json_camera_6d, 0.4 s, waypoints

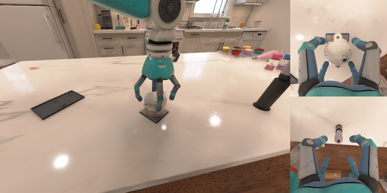R 433 -195 231, 0 82 57, 87 29 -41, 74, tips 0 -44 123, 43 0 123, 0 43 123, -43 0 123. L 34 3 331, 0 82 57, 100 -3 4, 85, tips 0 49 123, 49 0 123, 0 -49 123, -49 0 123. Base. Head -5 35. Camera 258, 0 -82 -57
{"right": {"position": [0.433, -0.195, 0.231], "rotation": [0.501, -0.495, 0.710, 0.865, 0.286, -0.412], "gripper": 0.074, "thumb": [0.000, -0.044, 0.123], "index": [0.043, 0.000, 0.123], "middle": [0.000, 0.043, 0.123], "ring": [-0.043, 0.000, 0.123]}, "left": {"position": [0.034, 0.003, 0.331], "rotation": [-0.046, -0.572, 0.819, 0.999, -0.030, 0.035], "gripper": 0.085, "thumb": [0.000, 0.049, 0.123], "index": [0.049, 0.000, 0.123], "middle": [0.000, -0.049, 0.123], "ring": [-0.049, 0.000, 0.123]}, "base": [0.000, 0.000, 0.000], "head": [-0.085, 0.612]}

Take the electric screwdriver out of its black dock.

{"right": {"position": [0.433, -0.195, 0.231], "rotation": [0.501, -0.496, 0.710, 0.865, 0.286, -0.411], "gripper": 0.074, "thumb": [0.000, -0.044, 0.123], "index": [0.044, 0.000, 0.123], "middle": [0.000, 0.044, 0.123], "ring": [-0.044, 0.000, 0.123]}, "left": {"position": [0.034, -0.010, 0.322], "rotation": [-0.046, -0.572, 0.819, 0.999, -0.030, 0.036], "gripper": 0.086, "thumb": [0.000, 0.050, 0.123], "index": [0.050, 0.000, 0.123], "middle": [0.000, -0.050, 0.123], "ring": [-0.050, 0.000, 0.123]}, "base": [0.000, 0.000, 0.000], "head": [-0.082, 0.612]}
